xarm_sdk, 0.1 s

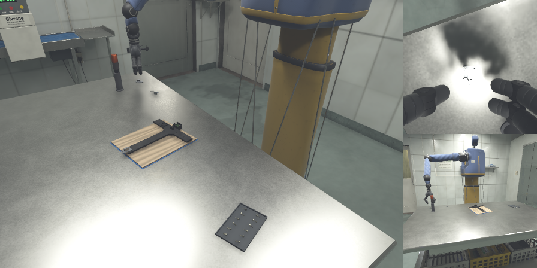R 447 -789 71, 0 0 -100, 37 93 0, 55, tips 0 -39 165, 15 38 167, -15 38 167. Base. Camera 1068 824 669, -48 -69 -54, -82 57 0
arm.set_servo_cartesian([447.1, -789.5, 71.5, 179.9, 0.2, 158.1])
arm.set_gripper_position(305)
arm.move_thumb(0.0, -39.3, 165.3)
arm.move_index(15.2, 37.9, 167.0)
arm.move_middle(-15.2, 37.8, 166.8)
base.move(0.0, 0.0, 0.0)

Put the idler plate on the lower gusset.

arm.set_servo_cartesian([451.9, -795.0, 54.1, 179.7, 0.3, 154.5])
arm.set_gripper_position(217)
arm.move_thumb(0.0, -32.7, 158.4)
arm.move_index(15.2, 30.3, 160.1)
arm.move_middle(-15.2, 30.2, 159.9)
